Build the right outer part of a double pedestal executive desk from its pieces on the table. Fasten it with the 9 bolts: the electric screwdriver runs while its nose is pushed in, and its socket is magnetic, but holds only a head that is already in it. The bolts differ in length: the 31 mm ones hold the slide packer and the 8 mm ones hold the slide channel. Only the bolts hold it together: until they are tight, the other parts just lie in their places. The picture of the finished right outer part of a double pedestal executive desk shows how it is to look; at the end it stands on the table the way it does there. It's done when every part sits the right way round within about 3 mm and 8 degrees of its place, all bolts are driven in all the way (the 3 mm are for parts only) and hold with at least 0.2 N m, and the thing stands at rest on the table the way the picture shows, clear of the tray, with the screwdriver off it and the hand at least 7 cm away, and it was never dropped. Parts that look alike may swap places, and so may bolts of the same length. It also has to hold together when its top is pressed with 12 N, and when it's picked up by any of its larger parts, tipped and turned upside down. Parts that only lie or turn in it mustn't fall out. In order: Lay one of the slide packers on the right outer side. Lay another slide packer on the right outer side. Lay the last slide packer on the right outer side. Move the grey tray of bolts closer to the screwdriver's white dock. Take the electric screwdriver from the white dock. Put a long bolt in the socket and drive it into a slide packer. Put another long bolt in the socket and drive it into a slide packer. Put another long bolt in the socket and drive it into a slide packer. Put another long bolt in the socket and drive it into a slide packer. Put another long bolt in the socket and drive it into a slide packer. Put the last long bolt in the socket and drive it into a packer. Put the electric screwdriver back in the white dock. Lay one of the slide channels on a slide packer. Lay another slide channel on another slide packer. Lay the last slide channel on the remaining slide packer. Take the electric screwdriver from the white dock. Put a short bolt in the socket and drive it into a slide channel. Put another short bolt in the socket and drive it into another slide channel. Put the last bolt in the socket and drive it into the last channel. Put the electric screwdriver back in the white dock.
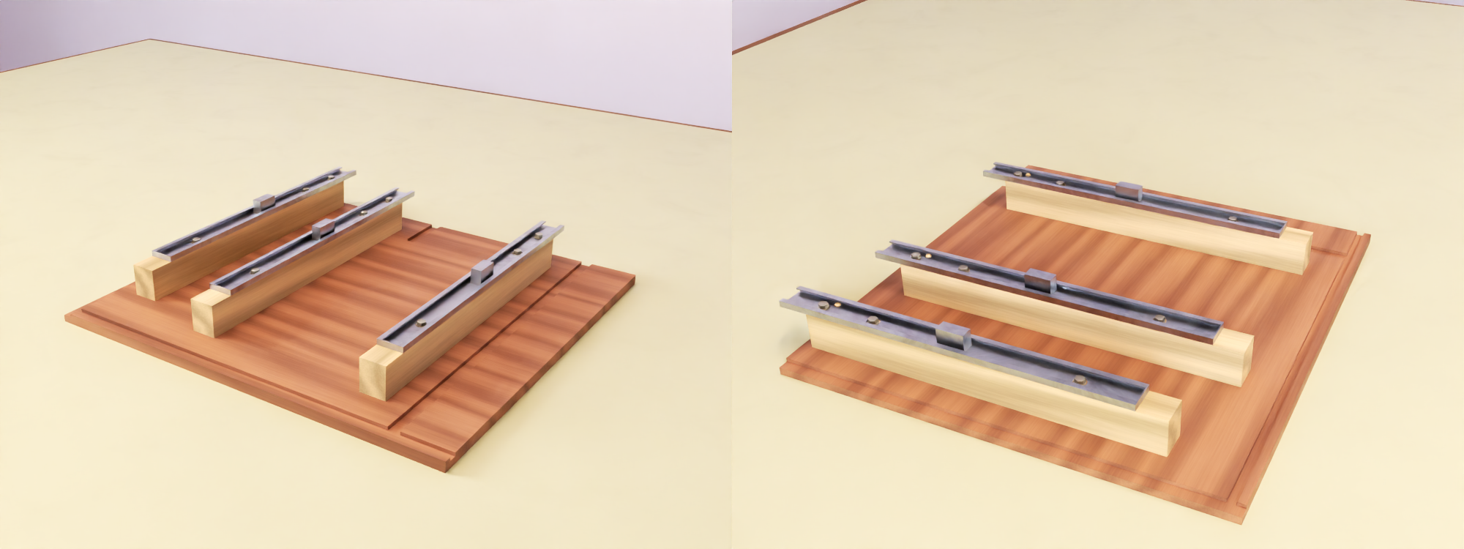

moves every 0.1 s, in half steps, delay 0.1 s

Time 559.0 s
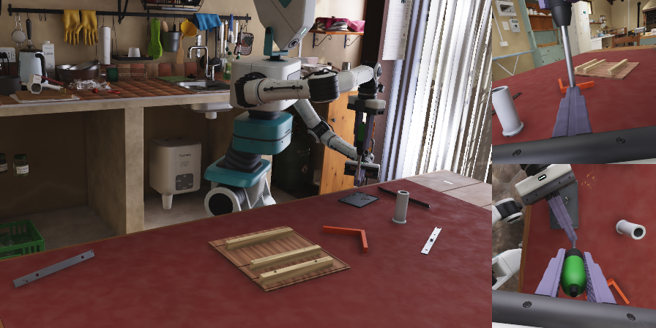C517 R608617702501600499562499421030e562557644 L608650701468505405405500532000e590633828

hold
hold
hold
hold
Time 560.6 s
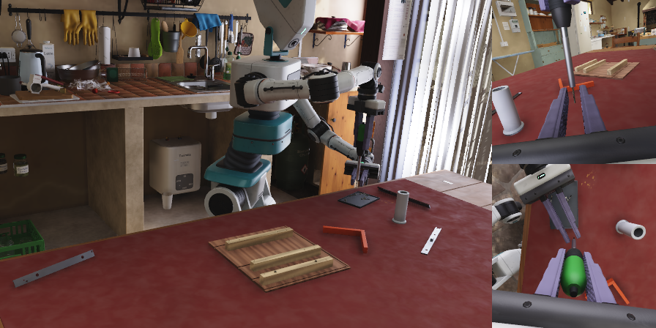C517 R608617702501600499562499421030e561557644 L608651703468505405405500532020e589633829

R493494481500504500500 L508510526509502491497
R486494467500508500500 L508510521512502483500
R480496452500510500500 L508510517516502479500
R475498438500514500500 L506510511520504476497
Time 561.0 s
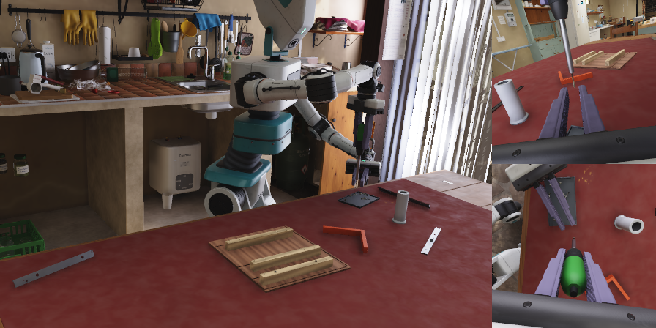C517 R606616697501600499558499419030e556558639 L610653708469515406406507533017e593629835

R469500429499516502500e443502457 L503512508520506474500
R465504423499516502500 L503512508521506472500
R466504421500518500500 L503510508521506472500
R466504421500518500500 L504508506523508473500
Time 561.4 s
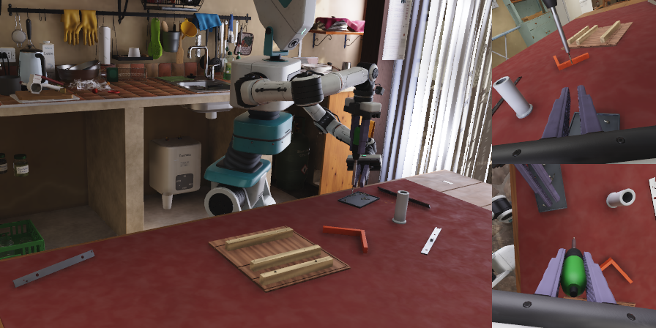C517 R599617681501600499548499412030e542560630 L612655710470536411410520538014e600621837

R466502421499518502500 L505508509522510475500
R466500421499518502500 L505508509522510475503
R466498421500518500500 L505510509522512475500
R466500421500518500500e432506480 L504510511522512475500
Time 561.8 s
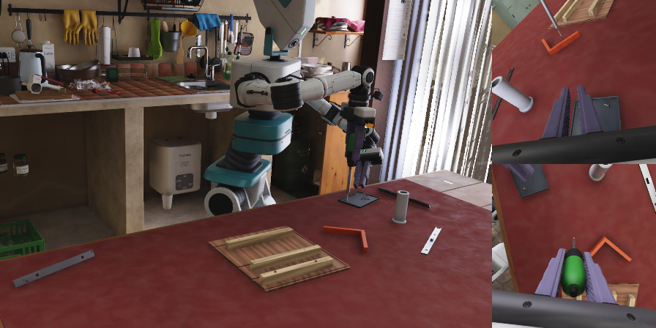C517 R592618663500600499535499406030e527563623 L613657712474556421418530549014e607613836

R463504422499516502500 L504510511524512476500
R462504424499518502500 L505508509523514478503
R460502425500518500500 L505508509523516478497
R459500426500518500500 L506506511523516478500
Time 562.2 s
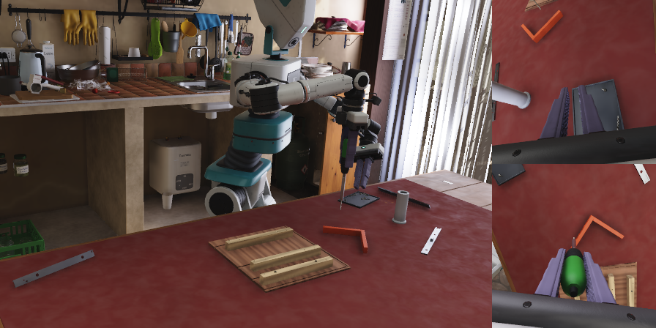C517 R584619646500600500522500402030e512565620 L614659714478573435430534562017e612605830

R457500426499518502500 L506506511525516478500
R456500427497518501500 L506506511524516480500
R454502427498518499500 L506506511524518480496
R453502428500518500500 L505506513525518483500
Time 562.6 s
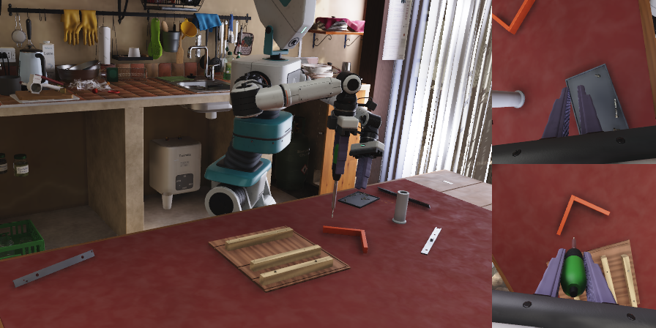C517 R574619629500600499508499400030e500568620 L616661717484586452444532576012e617599823

R455502429500518500500 L506506511525518483500
R455502429499518502500 L508506512525518483500
R453502430499518502500 L507504514524520485500
R454504433500518500500 L507504514526520486500
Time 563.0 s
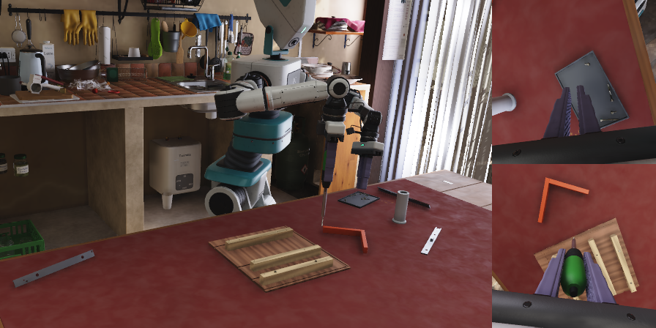C517 R564620613499600500494500400030e491569622 L617662720491595471459523588012e619593813

R456506436498516499500 L505504513526520486500
R462508443498514499500 L506506511525518487500
R470512456500512500500 L506508511524516491500
R477514468499508502500 L505514509519514493500
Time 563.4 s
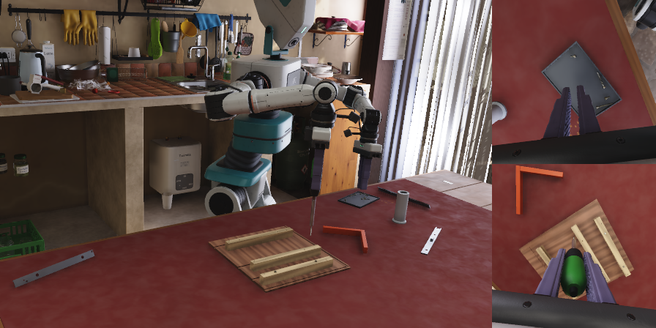C517 R555622600500600500482500402030e485570623 L619663722497600491474508596012e620589802

R484514477499504502500 L504522506513510495500
R492514490 L503524503508506497500
R497514497 L501524503
R500510500 L500518500
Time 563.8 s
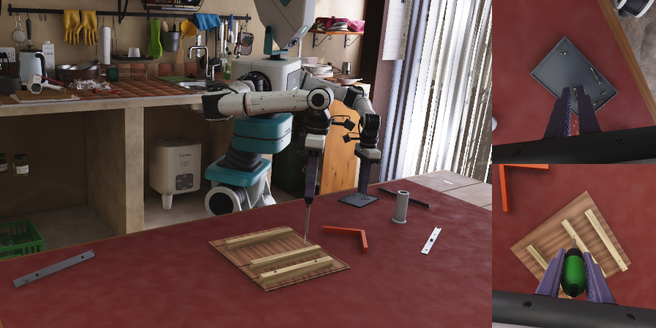C517 R552626596499600500480500402030e484571623 L620667724500600501481499598012e619590798

R500506500 L500514500
R500506500 L500510500
L500506500501500498500
hold
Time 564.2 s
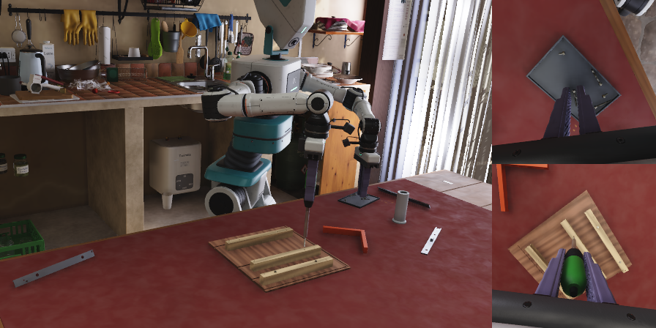C517 R552627595499600500480500402030e484571623 L620670724500600501481499598012e619591797

hold
L499500502
hold
hold
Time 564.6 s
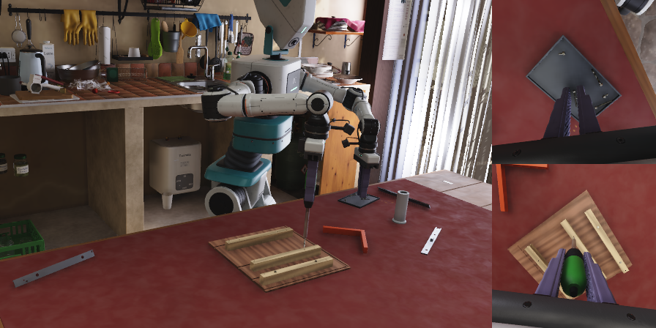C517 R552627595499600500480500402030e484571623 L620670724501600501481499598012e619591798

hold
R500500500
R502502501
R502504501
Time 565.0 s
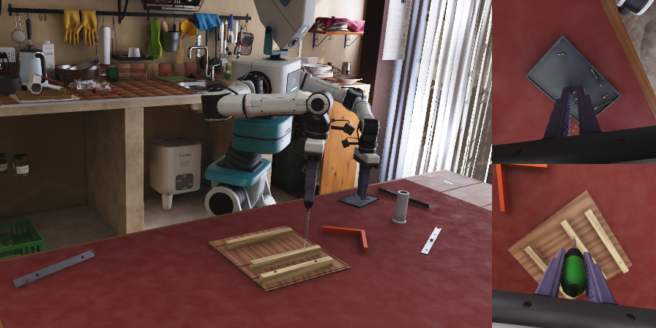C517 R552628595499600500480500402030e484571623 L620670724501600501481499598012e619591798

R502502501
R502502501
R502502501
R500502500
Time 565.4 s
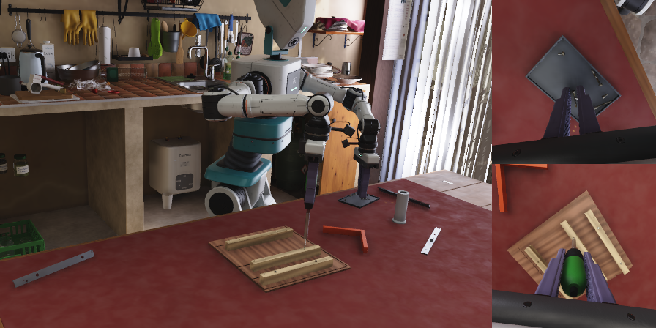C517 R552629596499600500480500402030e484571623 L620670724501600501481499598012e619591798

R499502502
R499502502
hold
R500500500
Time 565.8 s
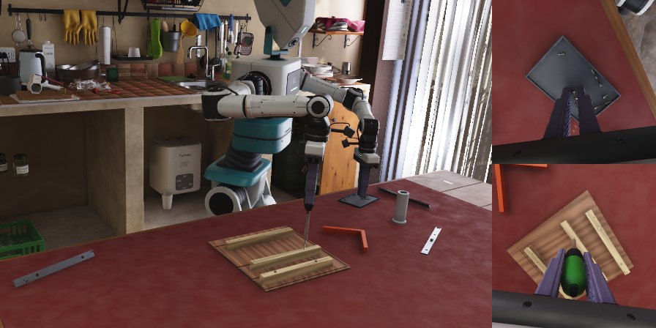C517 R552630596499600500480500402030e484571623 L620670724501600501481499598012e619591798

R500500500
R500500500
hold
hold
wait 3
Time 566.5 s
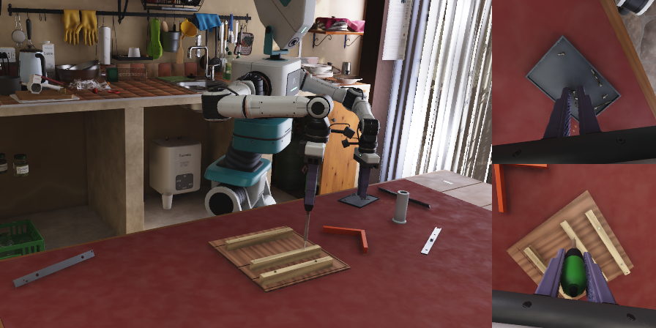C517 R552630596499600500480500402030e484571623 L620670724501600501481499598012e619591798

R500502500
R498506499
R498508499
R498508499
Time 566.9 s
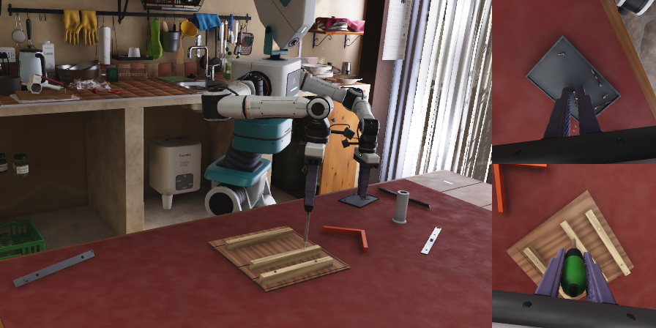C517 R552631596499600500480500402030e484571624 L620670724501600501481499598012e619591798

R500510500
R502510501
R502508501
R500506500
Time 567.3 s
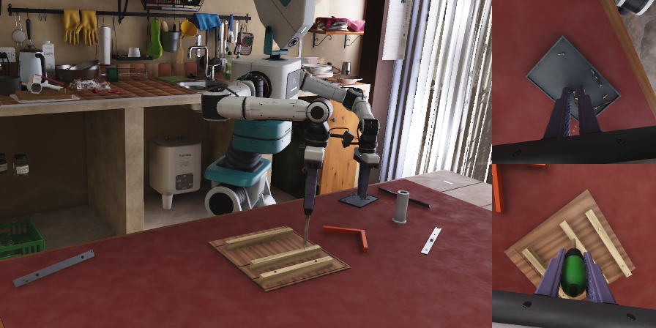C517 R552633595499600500480500402030e484571623 L620670724501600501481499598012e619591798

R500506500
R500504500
R500504500
hold
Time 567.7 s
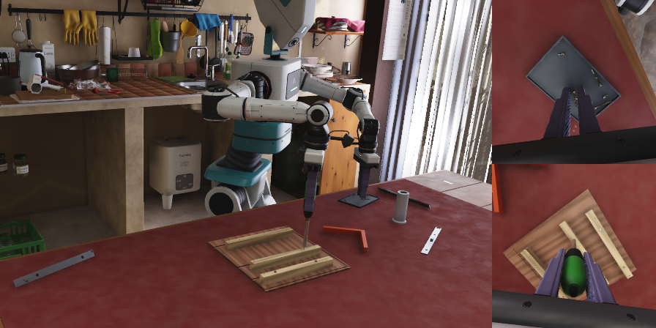C517 R552635595499600500480500402030e483571624 L620670724501600501481499598012e619591798

R500502500
R500502500
hold
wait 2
R500502500
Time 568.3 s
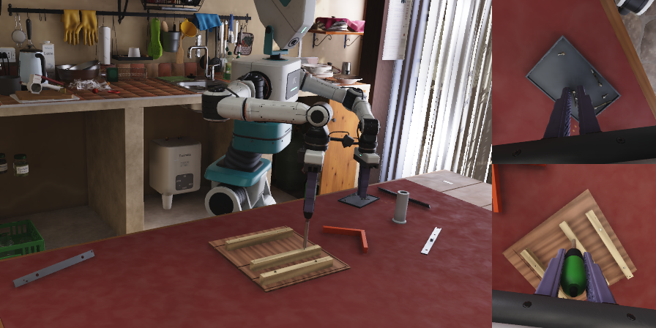C517 R552635595499600500480500402030e484571623 L620670724501600501481499598012e619591798

hold
R500504500
R500506500
R501508498
R501510498
hold
R500508500
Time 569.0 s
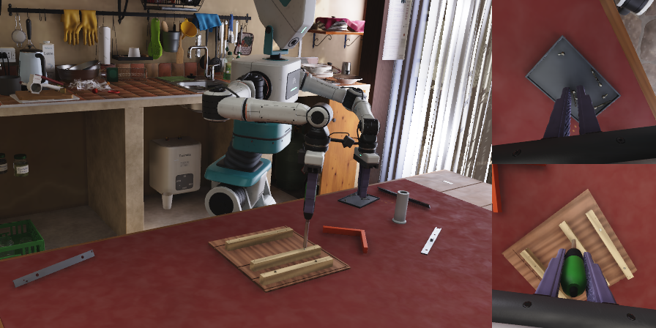C517 R552636595499600500480500402030e484571623 L620670724501600501481499598012e619591798

hold
R500508500
hold
hold
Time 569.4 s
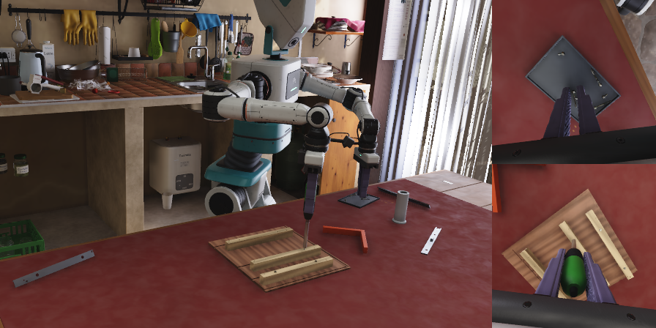C517 R552636596499600500480499402030e484571623 L620670724501600501481499598012e619591798

R501508498500500500500
hold
hold
R498508499
